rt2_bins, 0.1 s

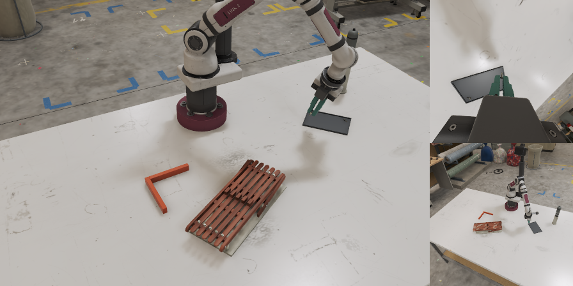R 219 292 70, -35 -1 -94, -85 -43 32, 6. Camera 1057 -483 827, -69 35 -63, 45 89 0

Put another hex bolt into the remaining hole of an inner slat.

0 132 115 131 137 142 117 255
